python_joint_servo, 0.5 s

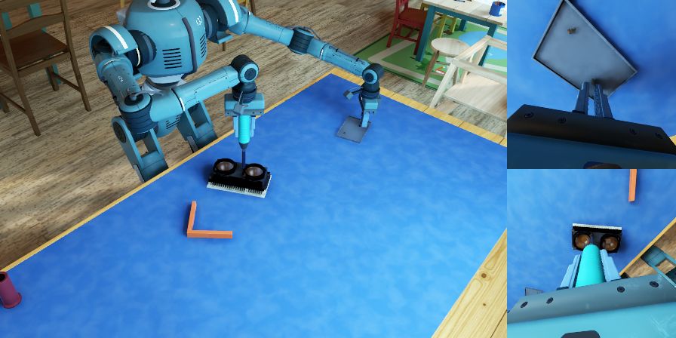R joints 88 25 -79 98 -90 101 -63, 444 -65 228, 0 -1 -100, -68 -73 0, 34. L joints 56 48 -52 48 67 -83 36, 532 503 23, 0 0 -100, -68 73 0, 11. Torso joints 370. Base. Camera 1230 -883 1056, -51 56 -65, 73 68 2
right.servo_j([1.542, 0.432, -1.374, 1.715, -1.575, 1.763, -1.108])
right.gripper.move(0.034)
left.servo_j([0.982, 0.841, -0.913, 0.830, 1.162, -1.451, 0.632])
left.gripper.move(0.011)
torso.move(0.370)
base.move(0.000, 0.000, 0.000)

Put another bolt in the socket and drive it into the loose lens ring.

right.servo_j([1.543, 0.430, -1.373, 1.714, -1.574, 1.764, -1.108])
right.gripper.move(0.000)
left.servo_j([0.974, 0.826, -0.914, 0.802, 1.158, -1.431, 0.617])
